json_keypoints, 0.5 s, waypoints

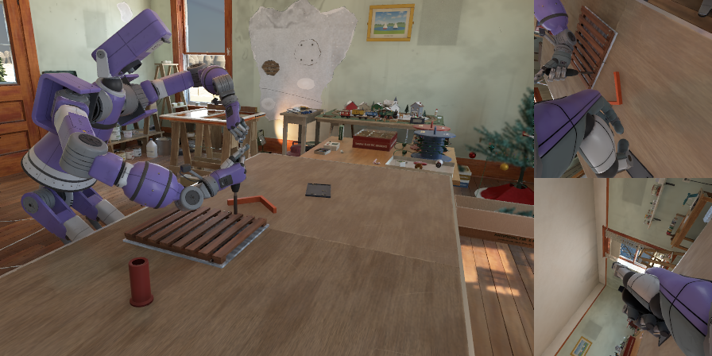R 614 -142 963, -2 94 33, 99 -2 12, 0, tips 67 95 79, 21 34 77, 6 29 63, -11 28 59. L 568 171 963, 61 35 -71, 4 88 47, 3, tips 17 -34 107, 18 -60 108, 7 -43 74, -10 -40 66. Base. Camera 903 -1244 1237, -17 94 -29, 98 18 2
{"right": {"points": [616.7, -254.9, 923.1, 604.0, -141.5, 961.7, 623.8, -141.9, 964.1], "thumb": [66.8, 94.8, 79.3], "index": [21.0, 34.5, 76.9], "middle": [5.6, 29.1, 63.4], "ring": [-10.9, 27.7, 59.3]}, "left": {"points": [495.1, 128.7, 1048.7, 568.5, 180.7, 968.5, 567.4, 160.7, 957.8], "thumb": [17.3, -34.0, 106.7], "index": [18.1, -60.2, 107.7], "middle": [6.5, -43.4, 73.9], "ring": [-9.9, -40.2, 65.6]}, "base": [0.0, 0.0, 0.000]}

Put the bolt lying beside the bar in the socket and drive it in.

{"right": {"points": [616.7, -255.8, 925.9, 604.3, -142.5, 964.7, 624.1, -142.9, 967.1], "thumb": [63.7, 96.0, 79.3], "index": [21.1, 34.3, 73.2], "middle": [5.5, 31.0, 60.9], "ring": [-11.2, 29.1, 58.1]}, "left": {"points": [495.0, 128.5, 1048.5, 568.3, 180.4, 968.1, 567.4, 160.9, 957.6], "thumb": [17.4, -33.3, 106.6], "index": [18.0, -60.0, 107.6], "middle": [6.5, -43.6, 74.0], "ring": [-9.9, -40.1, 65.6]}, "base": [0.1, 0.2, 0.000]}
